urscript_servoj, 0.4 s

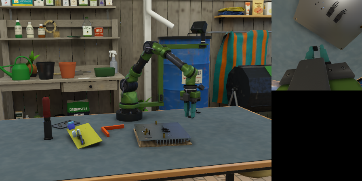R joints -32 35 -3 82 -19 73 60, 424 245 116, 0 0 -100, -78 -62 0, 24. Camera 1863 -316 510, -97 19 -17, 19 98 -1
servoj([-0.5557, 0.6183, -0.0475, 1.4353, -0.3244, 1.2811, 1.0471])
rq_move(190)

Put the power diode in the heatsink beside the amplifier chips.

servoj([-0.3919, 0.5966, 0.0025, 1.4871, -0.3453, 1.2502, 0.6550])
rq_move(197)
